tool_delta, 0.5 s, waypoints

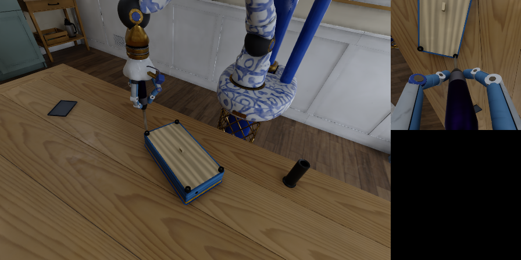R -141 362 513, -2 100 -1, -95 -2 -32, 24, tips 0 -20 144, 21 12 145, -14 8 143. Base. Camera 577, 6 68 73, 100 -9 0

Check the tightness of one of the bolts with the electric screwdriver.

R500500515499501500485t501516492i472483482m521492487
